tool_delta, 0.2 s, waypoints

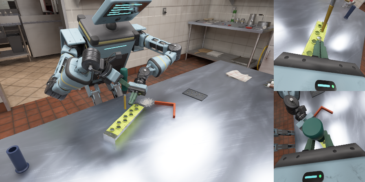R -58 358 701, 57 71 41, 58 0 -82, 29. L -32 505 757, -35 47 -81, -92 -3 38, 2. Base. Camera 601, 0 49 87, 100 0 0

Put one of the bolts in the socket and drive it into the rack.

R500500499500500500471 L498502528500502504498
